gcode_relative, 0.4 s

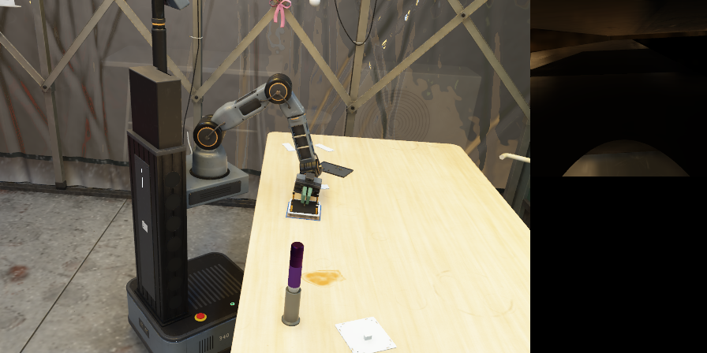R 230 -388 812, -69 -70 -19, 72 -68 -14, 5. Base. Camera -867 -1565 1613, 56 72 -41, 81 -59 5

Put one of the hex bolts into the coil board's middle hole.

G91 G1 X0.7 Y0.2 Z-4.5 A0.0 B0.0 C0.0 S0.5
